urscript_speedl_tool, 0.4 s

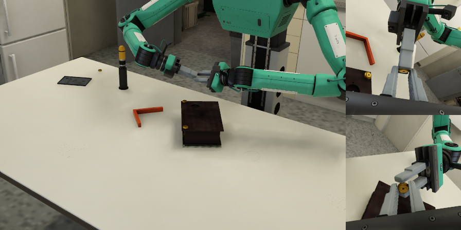R 88 655 1646, 93 34 -12, 15 -67 -73, 19. L 107 660 1643, -77 22 60, 33 -66 67, 19. Base. Camera 860, 0 45 89, 100 -1 0

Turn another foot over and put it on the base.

speedl(in_tool([0.000, 0.001, 0.000, 0.00, 0.00, 0.00]), a=5) # right
rq_move(255) # right
speedl(in_tool([0.000, 0.001, 0.001, 0.00, 0.00, 0.00]), a=5) # left
rq_move(176) # left
set_base([0.000, 0.000, 0.000])
